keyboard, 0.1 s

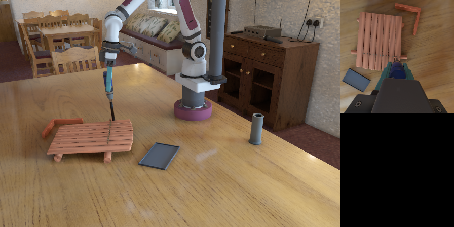R -243 365 1078, -16 99 -2, -14 0 99, 30. Camera 550, -1 41 91, 100 1 0

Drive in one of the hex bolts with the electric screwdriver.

> f1 x10
